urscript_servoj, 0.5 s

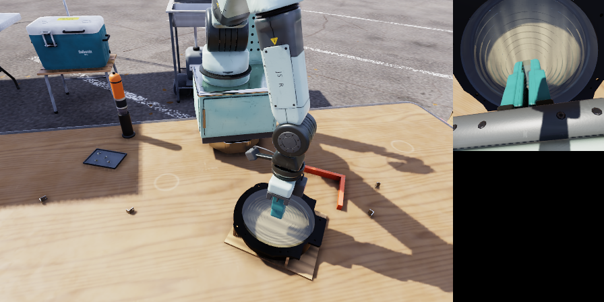R joints 4 49 16 118 -48 18 -2, 412 28 69, 3 -2 -100, -81 59 -3, 9. Camera 814 -186 591, -77 16 -62, 18 98 2
servoj([0.0767, 0.8595, 0.2768, 2.0617, -0.8362, 0.3162, -0.0273])
rq_move(231)

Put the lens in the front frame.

servoj([0.0960, 0.8815, 0.2973, 2.0442, -0.8253, 0.3339, -0.0489])
rq_move(254)
